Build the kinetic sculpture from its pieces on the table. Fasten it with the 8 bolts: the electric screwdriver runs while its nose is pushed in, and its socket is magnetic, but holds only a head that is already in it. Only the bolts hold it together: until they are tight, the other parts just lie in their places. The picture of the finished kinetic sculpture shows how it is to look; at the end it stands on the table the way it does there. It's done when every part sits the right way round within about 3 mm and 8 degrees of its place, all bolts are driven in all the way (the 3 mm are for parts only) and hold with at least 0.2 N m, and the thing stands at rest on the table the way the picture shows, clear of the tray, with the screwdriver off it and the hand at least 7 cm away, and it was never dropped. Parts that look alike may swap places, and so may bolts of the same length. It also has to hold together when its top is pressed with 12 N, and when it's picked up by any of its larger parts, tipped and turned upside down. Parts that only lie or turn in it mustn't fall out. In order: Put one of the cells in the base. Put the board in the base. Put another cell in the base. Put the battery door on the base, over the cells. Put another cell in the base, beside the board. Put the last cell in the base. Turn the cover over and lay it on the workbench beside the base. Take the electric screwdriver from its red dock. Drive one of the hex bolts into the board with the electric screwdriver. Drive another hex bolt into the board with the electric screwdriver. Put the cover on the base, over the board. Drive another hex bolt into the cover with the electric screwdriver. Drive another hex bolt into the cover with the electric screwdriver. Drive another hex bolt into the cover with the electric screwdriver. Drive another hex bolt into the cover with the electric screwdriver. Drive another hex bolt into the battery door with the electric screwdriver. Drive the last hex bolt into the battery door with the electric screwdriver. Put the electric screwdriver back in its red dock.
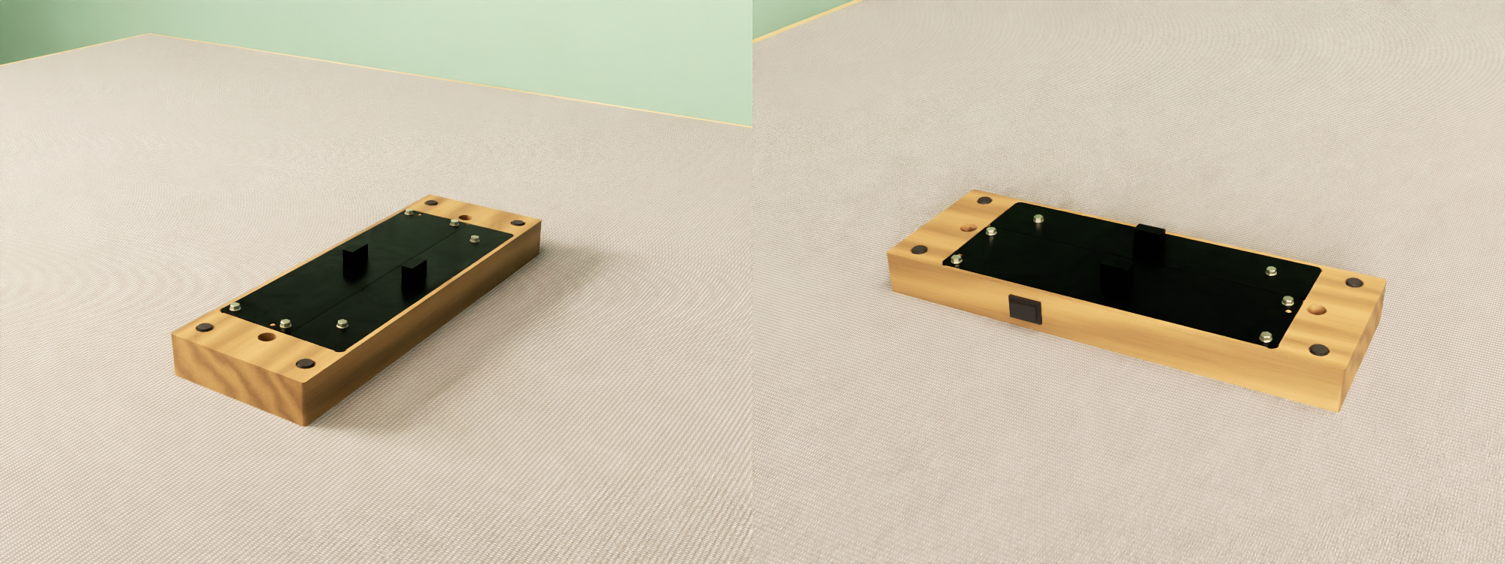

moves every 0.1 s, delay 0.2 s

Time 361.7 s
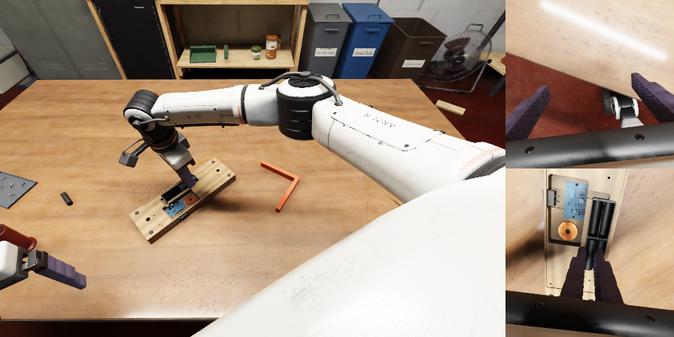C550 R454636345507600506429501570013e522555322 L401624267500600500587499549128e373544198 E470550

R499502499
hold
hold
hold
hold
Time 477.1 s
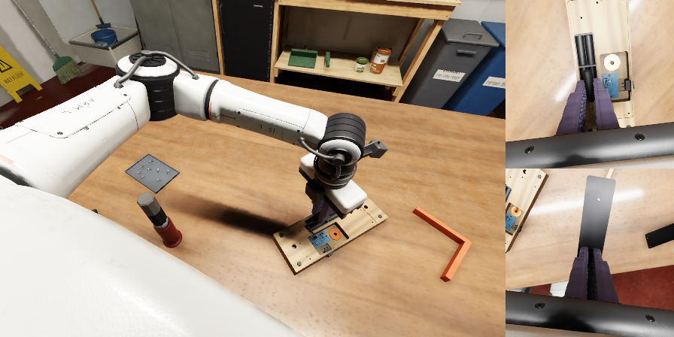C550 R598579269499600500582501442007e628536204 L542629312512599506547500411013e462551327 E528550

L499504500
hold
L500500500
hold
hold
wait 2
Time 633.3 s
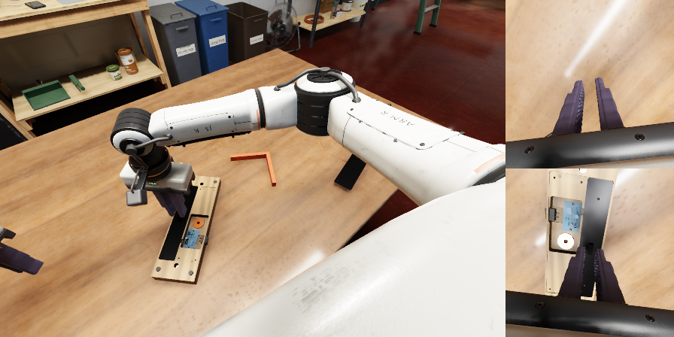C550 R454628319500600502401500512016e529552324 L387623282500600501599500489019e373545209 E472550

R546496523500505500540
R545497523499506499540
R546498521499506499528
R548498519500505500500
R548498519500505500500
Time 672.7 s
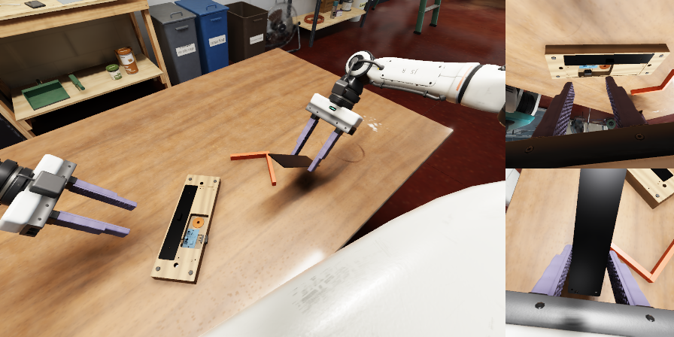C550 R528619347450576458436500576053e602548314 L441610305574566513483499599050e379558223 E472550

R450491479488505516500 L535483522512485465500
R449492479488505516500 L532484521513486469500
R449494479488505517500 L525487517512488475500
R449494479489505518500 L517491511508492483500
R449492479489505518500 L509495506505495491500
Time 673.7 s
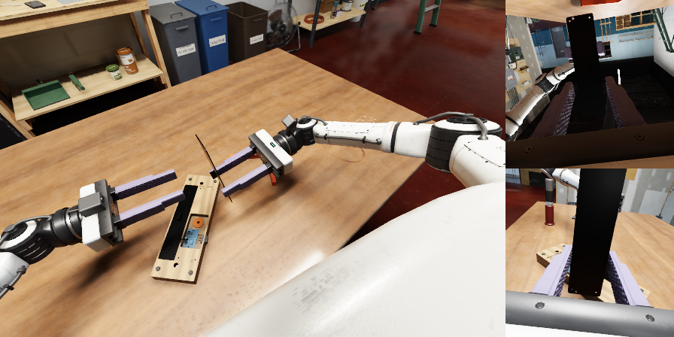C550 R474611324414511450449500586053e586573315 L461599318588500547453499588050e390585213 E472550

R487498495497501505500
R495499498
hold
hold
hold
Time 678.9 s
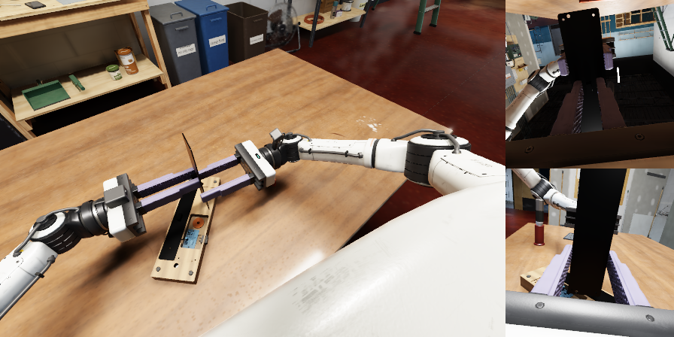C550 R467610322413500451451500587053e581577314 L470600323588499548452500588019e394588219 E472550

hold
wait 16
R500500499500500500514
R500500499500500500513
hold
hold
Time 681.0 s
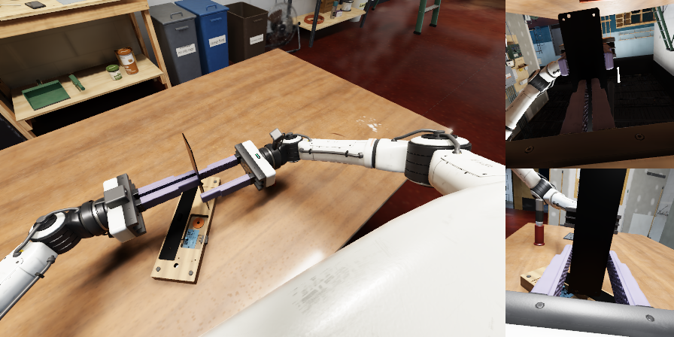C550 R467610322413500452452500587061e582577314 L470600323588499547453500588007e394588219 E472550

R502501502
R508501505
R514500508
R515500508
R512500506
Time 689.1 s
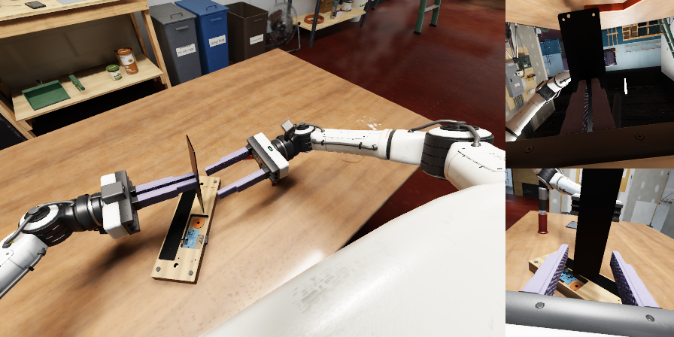C550 R477612327414519452451500587066e589569315 L468603322590518539460500592007e389579223 E472550

R532515518519500466500 L475519488489516537500
R534514519519499465500 L474518488492518537500
R535513519519500465500e495465509 L473517488495521535500
R535512520519500465500 L473516489498526532500
R535510520519500465500 L474514490501530529500
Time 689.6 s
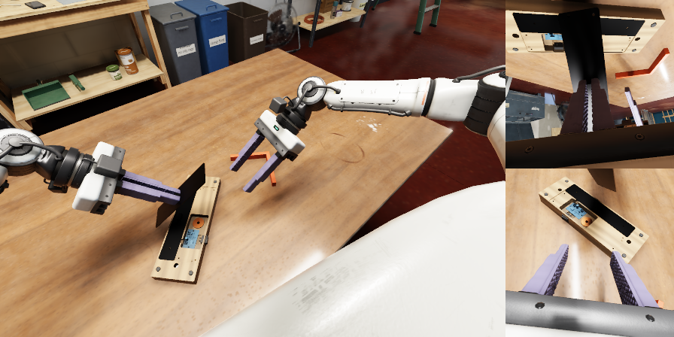C550 R495621336447579470451500587066e594548319 L454614315565576506492499600007e388552241 E472550

R534508519517500468500 L475513492504533524500
R529505516515500473500 L476512493506536520500
R521503511510500481500 L478510494507538515500
R513501507506500488500 L480508496508539511500
R506501503503500494500 L481507496508539508500
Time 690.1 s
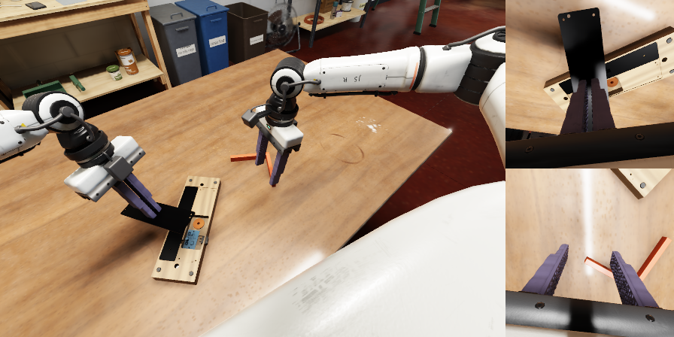C550 R511624346494600497452500588066e585540324 L440621311523596486553500585007e396543252 E472550

L482507496507540506500
L482508497508540505500
L483509498508540504500
L485512498508537502500
L488516499507532500500
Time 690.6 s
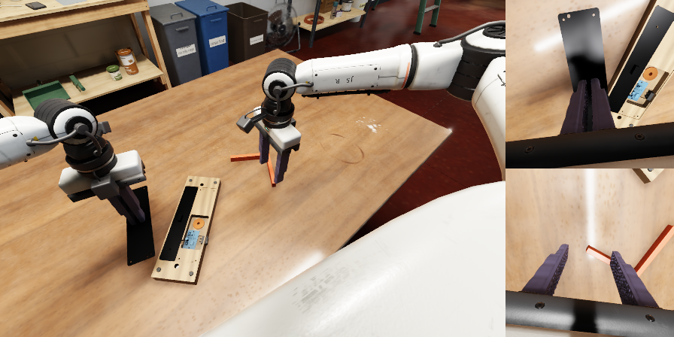C550 R513625347500600500452500588066e583540325 L430625309502600493597500525007e394542250 E472550

L493523499504522500500
L497527499502511500500
R501500500 L499527500501504500500
L499524500
L500519500
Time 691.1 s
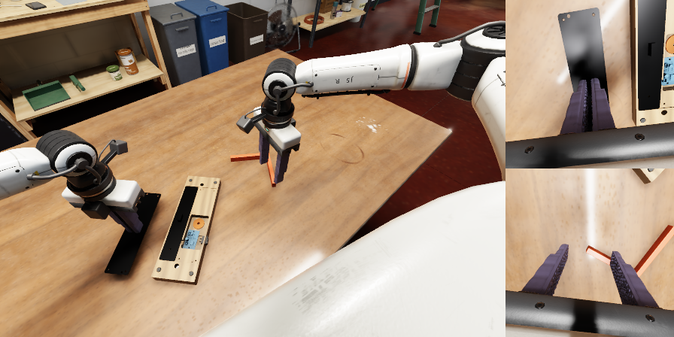C550 R513625346500600499452500588066e583540325 L427638309500600500599500490007e391548246 E472550

L500515500
L499509500
L499505500
L500503500
L500502500
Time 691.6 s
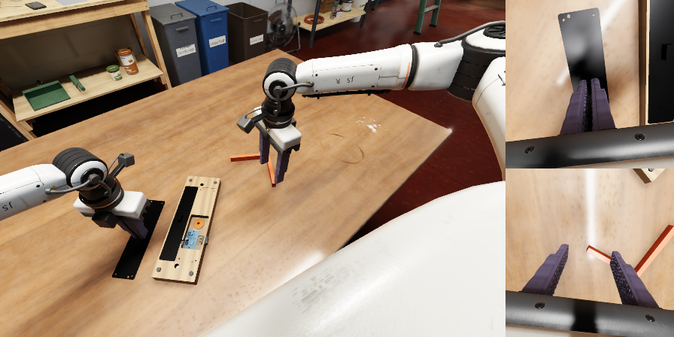C550 R513625346500600499452500588066e583540325 L426645309500600499599500490007e393551247 E472550

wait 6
L500502500501500500514
L500502500501500500509
hold
hold
hold
hold
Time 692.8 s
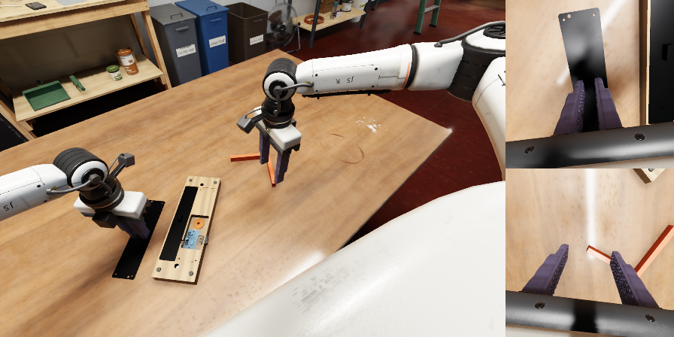C550 R513625346500600499452500588066e583540325 L426645309500600500599500490021e392551247 E472550

hold
L500502500500500500505
hold
hold
hold
hold
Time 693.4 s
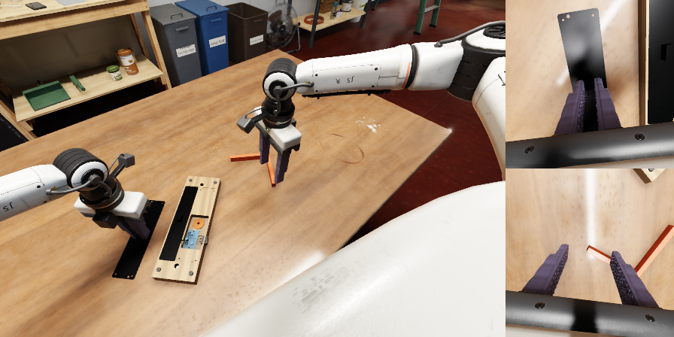C550 R513625346500600499452500588066e583540325 L427645309500600500599500490016e392551247 E472550

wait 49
L499500500
L499494501
L499485501
L500477500
L500470499
L500460499
L499453499
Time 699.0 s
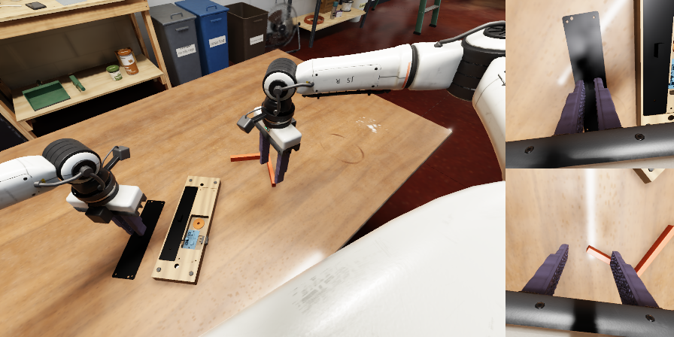C550 R513625346500600499452500588066e583540325 L426635309500600500599500490016e391547246 E472550

L499451499
L500451500
L500452500
L499453500
L500452501
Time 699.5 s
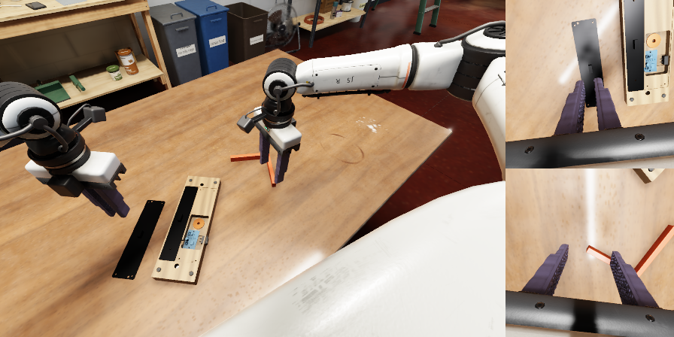C550 R513625346500600499452500588066e583540325 L426609309500600501599500490016e388534244 E472550

L501452501
L501457501
L501466500e505481500
Re498496501 L500477500
L499487500
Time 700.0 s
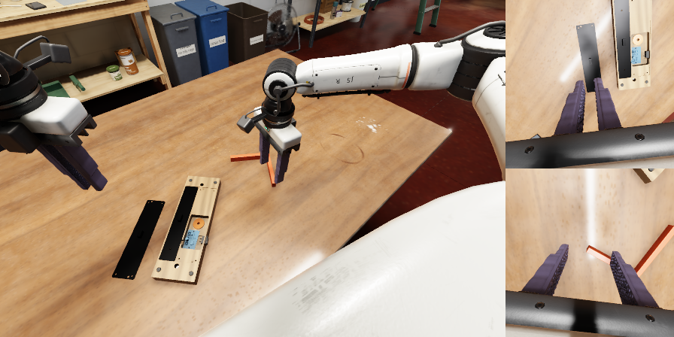C550 R513624346500600499452500588066e583539325 L426585309500600500599500490016e390523243 E472550

hold
hold
hold
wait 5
B497500500
B485500500
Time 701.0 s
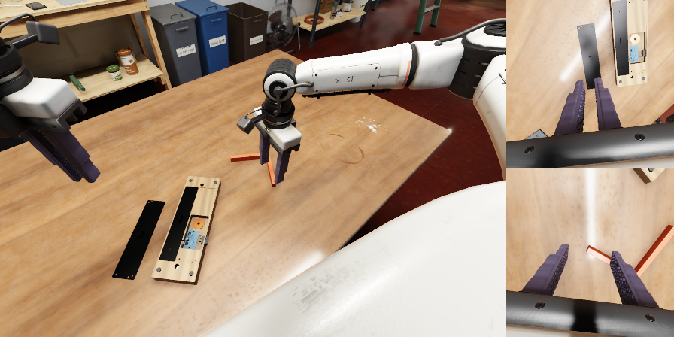C550 R513625346500600499452500588066e583539325 L426582309500600500599500490016e390521243 E472550

B470500501
R500498498 L501498497 B456500501
B449500501
B448500501
R499500500500499500500 B455500501
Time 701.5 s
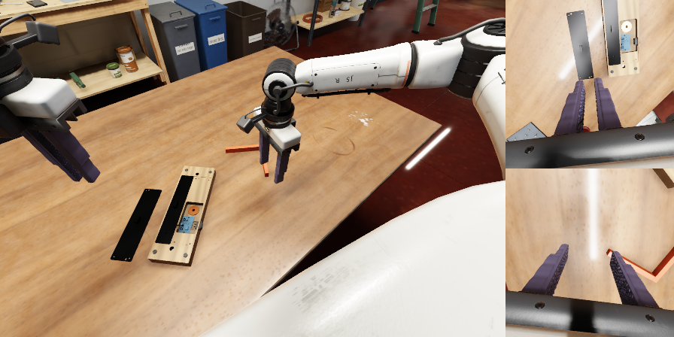C550 R513625347500600499452500588066e583539325 L426582309500600500599500490016e390521243 E472550

B467500501
B484500501
L498501501 B497500505
R494502502500499499500 L494501498499499499500 B502500516
R485501501500497499500 L489501492500497499500 B502500531
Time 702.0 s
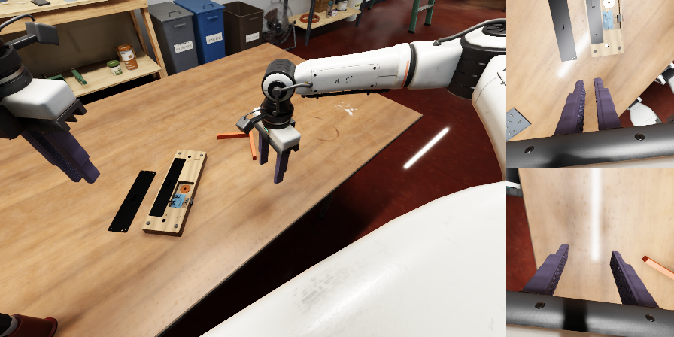C550 R512625347500600500451500587066e582539325 L426582309500600500599500490016e390521243 E472550

R476499499500495500500 L484500484500495500500 B501500545
R473499499500495500500 L481500482500494500500 B500500556
R475500499500495500500 L483500483500495500500 B499500564
R479500498500495500500 L486500485500496500500 B499500570
R484500498501496500500 L490499488500496500500 B499500573
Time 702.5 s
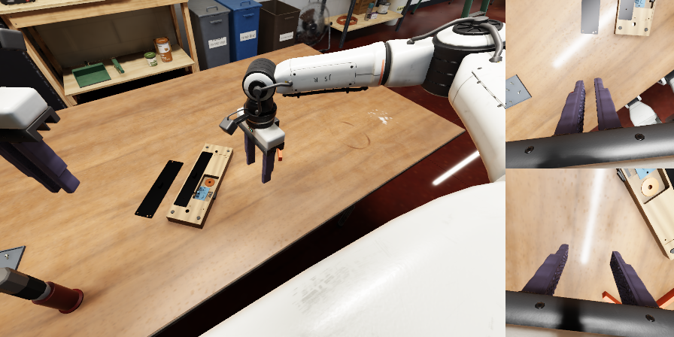C550 R501625346500600499444501583066e572539328 L418582301500600500600500498016e384522234 E472550

R489500499 L493500493 B500500572
R496500500 B500500569
R503500501 L502500502 B500500562
R510500501500502501500 L506500506499502500500 B500500552
R516500501500503501500 L511500511499503500500 B500500540
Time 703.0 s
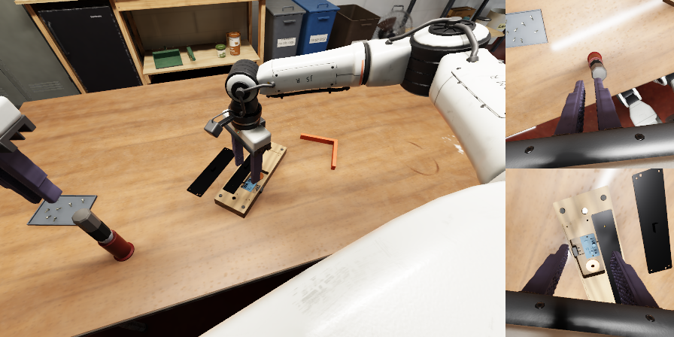C550 R497625346501600500442501581066e568540329 L415582299500600501600500502016e382522231 E472550

R521500502500504500500 L515500515500505500500 B500500527
R525500502500505500500 L518500517500506501500 B500500513
R527500501500506500500 L519500518500506501500
R525500500500505500500 L517500515500505500500
R516500500500504500500 L511500510
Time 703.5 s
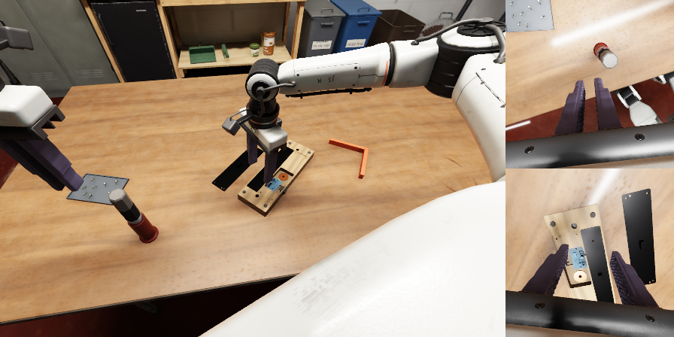C550 R508625347500600500448500586066e579540326 L423582306500600500600500493016e388522240 E472550

R507500499 L504500504501501500500
R502500499 L501500502
hold
hold
hold
hold
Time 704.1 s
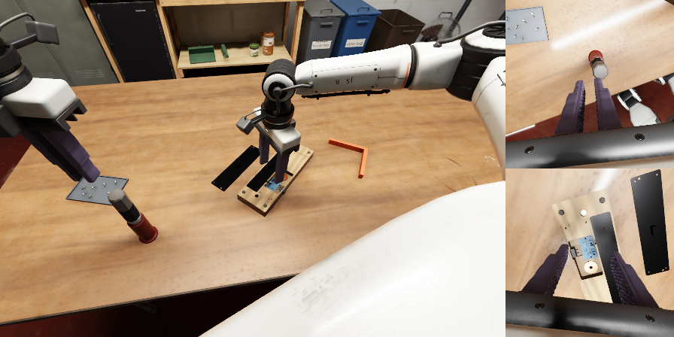C550 R513625346500600500452500587066e583539325 L426582309500600500599500490016e390522243 E472550

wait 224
R498498499500502500490 L497502499
R492495496500505500500 L492506496
R482488491500509500500 L484512491
R471480487500514500500 L474520485
R463475485500519500500 L466525481
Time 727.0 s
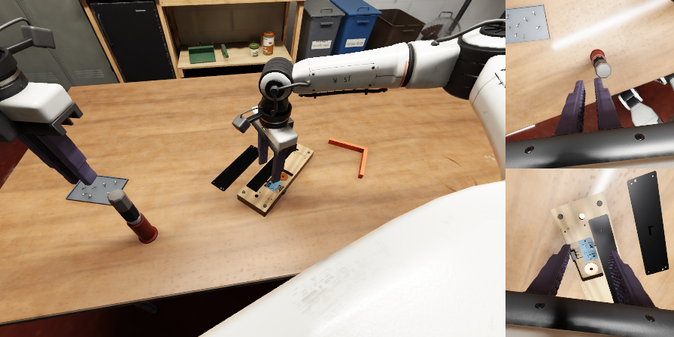C550 R509622344500600500458500591056e580539326 L422585307500600500599500490016e387523240 E472550

R460473484500521500500 L463527479
R461473483500520500500 L462527479
R461472482500520500500 L464526480
R461473482500521500500e463484502 L464525480
R461475482500521500500 L464525479
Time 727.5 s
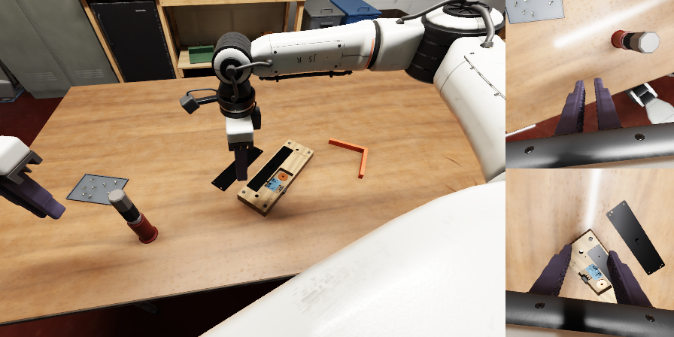C550 R488608336500600500494500600056e563533330 L403599297500600501599500490016e378531225 E472550

R461476481500521500500 L464525479
R460475480499521500500 L464527480
R459474480500522501500 L463528480e494508477
R460477481500522501500 L463528479
R459480481500522501500 L465526480500500500500
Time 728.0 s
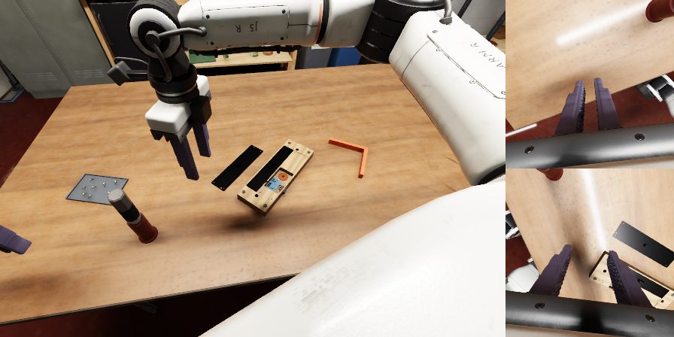C550 R467594325501600500534500594056e541526328 L383614286500600500599500490016e373538211 E472550

R457485481500523500500 L470522482
R455490481500524500500 L477517486
R454497481500524501500 L484512490
R457503482500522501500 L491507494
R462508485501520500500 L497503497
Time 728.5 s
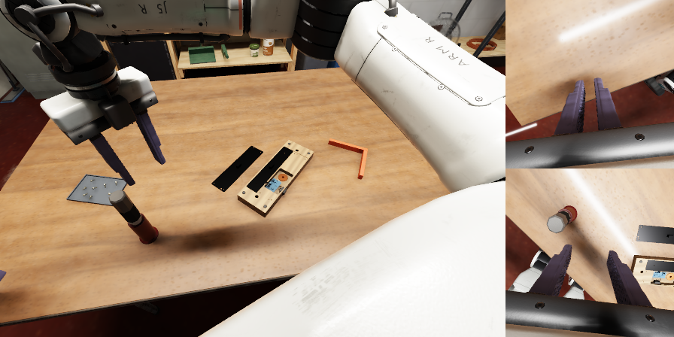C550 R443588315500600499571500570056e517522318 L368625277501600500599499490016e372542203 E472550

R472511489501515501500
R486513495501507501500
R496511501500502501500
R500506502
R500502501
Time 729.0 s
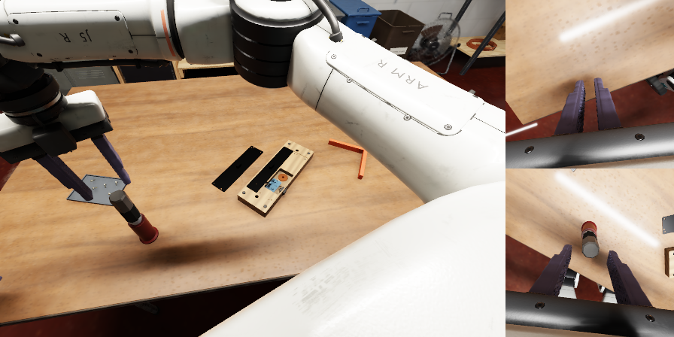C550 R431593310500600500585500553056e505525310 L368626276500600500599500490016e372542203 E472550

hold
R500500500
hold
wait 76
R501506499
R502513498
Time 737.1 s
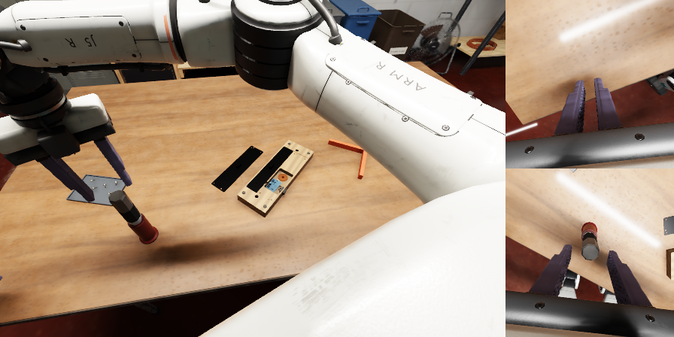C550 R431593310500600500585501553056e506526311 L368626276500600500599500490016e372542203 E472550

R502524498
R501533498
R500537499
R500536500
R499530501
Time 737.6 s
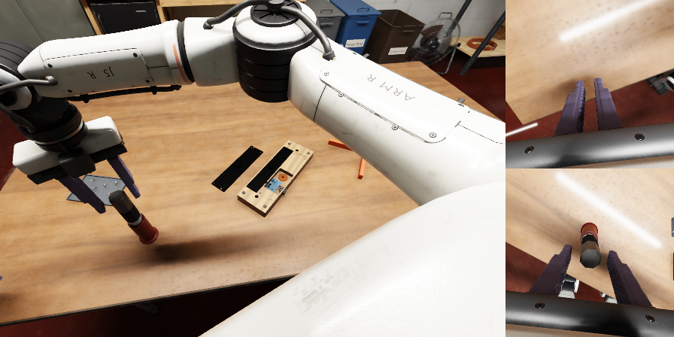C550 R432607309500600499585500553056e506532312 L368626276500600500599500490016e372542203 E472550

R499523501
R500516501
R501512500
R501507500
hold
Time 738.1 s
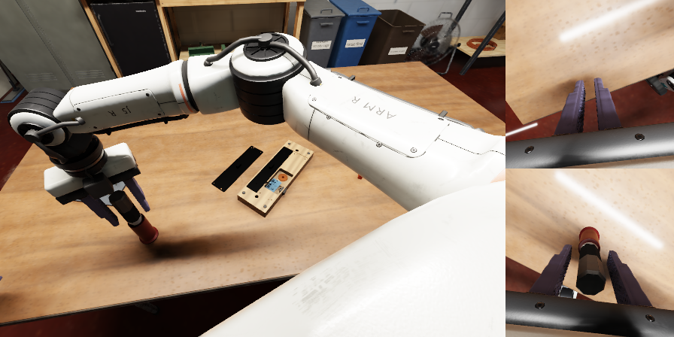C550 R432619309500600499585500553056e505539312 L368626276500600500599500490016e372542203 E472550

hold
R500500500500500500460
R500500500500500500460
R500500500500500500460
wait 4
R500500500500500500460
R501500501501500500490
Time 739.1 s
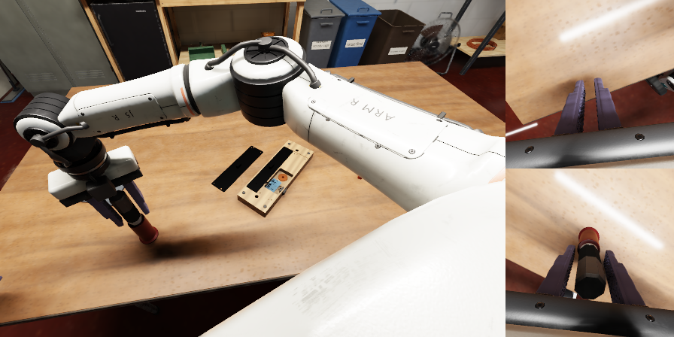C550 R431620309499600499585501553030e505539312 L368626276500600500599500490016e372542203 E472550

R501500501501500500490
R501500501500500499490
hold
hold
hold
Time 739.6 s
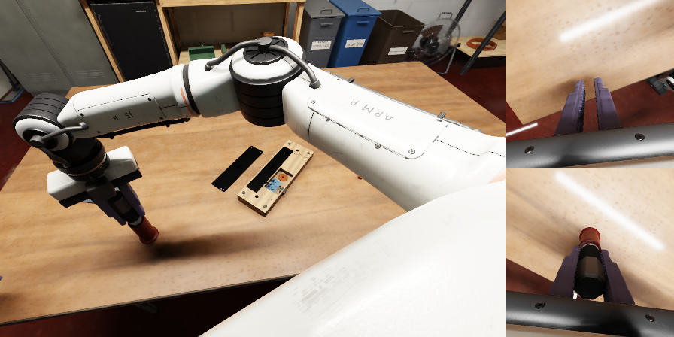C550 R431620309500600499585501553030e505539312 L368626276500600500599500490016e372542203 E472550

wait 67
R501497501 L503498499
R501491501 L509494497
R501483501 L519487495
R499475500 L531479493
R499469499 L540474491
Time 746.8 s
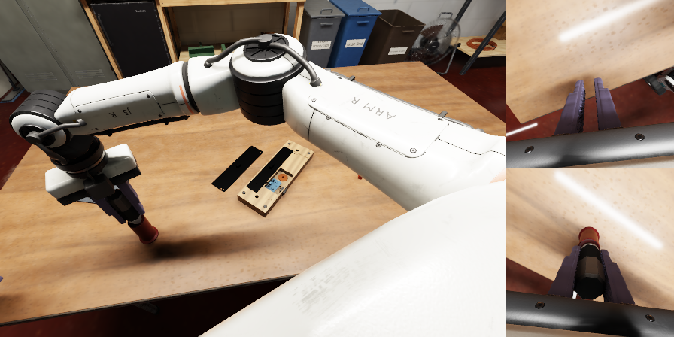C550 R432617309500600500585500553030e505537312 L372623275500600500599500490016e372541201 E472550

R501461499 L544473491
R505456501 L544475492
R511459503 L541477492e500490504
R521471506500500500500 L533480494499500499500
R535487509 L523487496
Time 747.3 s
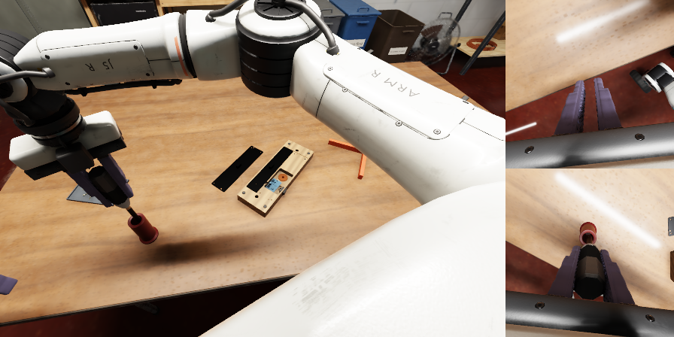C550 R434598310500600500585500553030e508527313 L394611270500600501599500490016e371538198 E472550

R546501511 L513494498
R549504513 L506497500
R549505513
R547505514
R547506515
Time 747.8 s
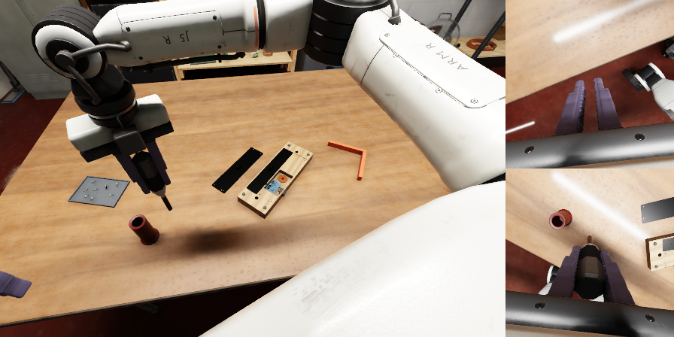C550 R457597316499600500585501553030e531525325 L401608269500600500599500490016e371537200 E472550

R550507514
R551507512
R548507511
R546507511
R546505511
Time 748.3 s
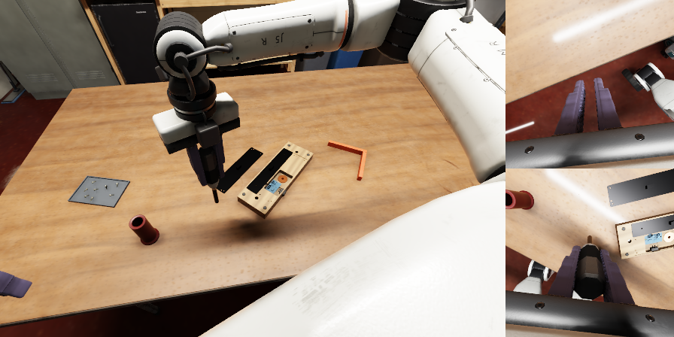C550 R483601323499600500585501553030e558527329 L401608269501600500599499490016e371537200 E472550

R547504512
R548505514
R547506514
R542505513
R534503510
